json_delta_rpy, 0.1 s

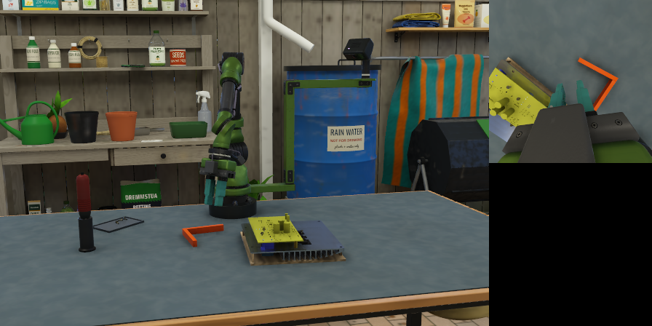R 327 -111 128, 20 -18 -96, -69 -73 0, 25. Camera 1863 -316 510, -97 19 -17, 19 98 -1

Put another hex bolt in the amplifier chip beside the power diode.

{"arm": {"position": {"x": -11.0, "y": -19.7, "z": -0.1}, "rotation": {"roll": 0.4, "pitch": 0.7, "yaw": 3.5}}}
